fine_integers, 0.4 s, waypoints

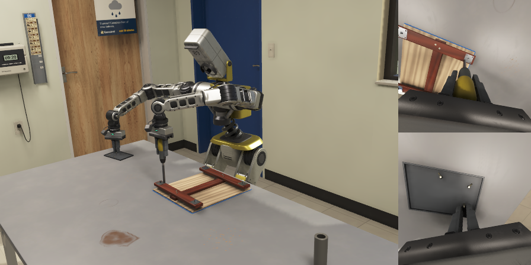R 370 -522 775, 0 0 -100, 45 -89 0, 10. L 534 87 939, 1 0 -100, 0 -100 0, 34. Base. Camera 1623 1410 1529, -68 -68 -29, -70 72 -5
36950,-52164,77537,30529,7228,-14,1027,53380,8720,93860,31392,-17,204,3414,0,0,0

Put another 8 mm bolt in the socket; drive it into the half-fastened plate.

36965,-52268,77741,30529,7226,-21,1027,53379,8725,93532,31376,-27,190,2,0,0,0
